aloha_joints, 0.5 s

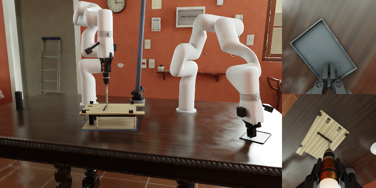R joints 14 -15 22 122 5 72 74, 379 -75 289, 2 0 -100, -65 -76 -1, 34. L joints -44 23 10 123 -24 36 102, 458 624 33, -8 15 -98, 90 44 -1, 6. Camera 1505 368 386, -96 -22 -19, -22 97 1
[-0.761, 0.399, 0.173, 2.149, -0.421, 0.621, 1.774, 0.07, 0.248, -0.270, 0.385, 2.126, 0.096, 1.254, 1.298, 0.38]

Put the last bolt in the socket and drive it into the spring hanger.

[-0.758, 0.405, 0.169, 2.150, -0.425, 0.613, 1.776, 0.00, 0.247, -0.269, 0.385, 2.122, 0.095, 1.258, 1.298, 0.27]
